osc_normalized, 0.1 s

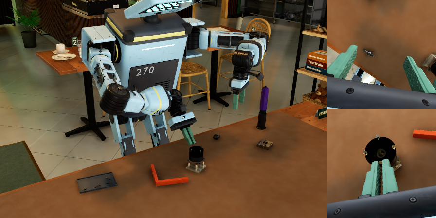R 441 -18 109, 69 3 -72, 3 -100 -2, 6. L 430 247 224, 0 0 -100, 50 -87 0, 80. Camera 1559 -826 870, -78 47 -40, 52 86 -1

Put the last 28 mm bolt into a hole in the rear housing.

[0.000, -0.003, -0.008, 0.000, 0.000, 0.000, 0.94, 0.000, 0.000, 0.000, 0.000, 0.000, 0.000, -0.46]
